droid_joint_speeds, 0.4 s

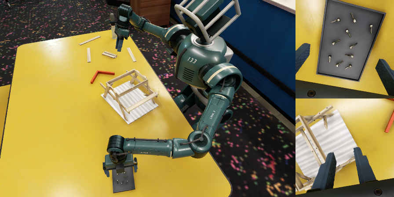R joints 76 70 -38 121 96 -108 49, 391 -304 278, 33 12 -94, 2 -99 -12, 31. L joints 76 42 -75 67 78 -91 -77, 570 315 44, 0 1 -100, -98 20 0, 110. Torso joints 293. Base. Camera 606 723 885, -26 -66 -70, -93 36 0

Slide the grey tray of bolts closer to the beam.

[0.00, 0.00, 0.00, 0.00, 0.00, 0.00, 0.00, 0.72, -0.10, -0.04, -0.01, -0.04, -0.05, 0.11, 0.00, 0.00, 0.000, 0.000, 0.000, 0.000]
